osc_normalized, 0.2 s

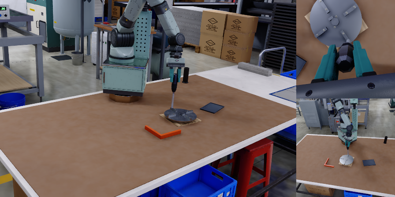R 194 304 204, 27 6 -96, 24 -97 0, 29. Camera 1976 261 739, -94 -5 -35, -8 99 7

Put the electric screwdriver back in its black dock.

[-0.005, 0.002, 0.072, 0.000, 0.000, 0.000, 1.00]
